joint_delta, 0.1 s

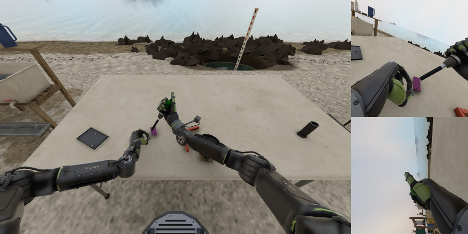R joints 46 13 -73 73 77 37 101, 586 81 228, 18 70 69, 97 -1 -24, 0, tips 66 95 79, 22 47 83, 5 38 74, -11 37 73, -28 43 74. L joints 43 49 -87 113 -28 -65 162, 510 148 44, 65 -55 -53, -70 -70 -14, 0, tips 18 -41 106, 19 -53 107, 6 -45 63, -10 -43 56, -22 -42 51. Torso joints 378. Base. Head 0 45. Camera 104 2 590, 71 0 -71, 0 -100 0

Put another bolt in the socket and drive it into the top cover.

R496498501502503498494500t498501500i500500499m500502498r500501497l500500499 L479499518490480520502500t501495498i501504497r500500500l500500501 T501 B500500500
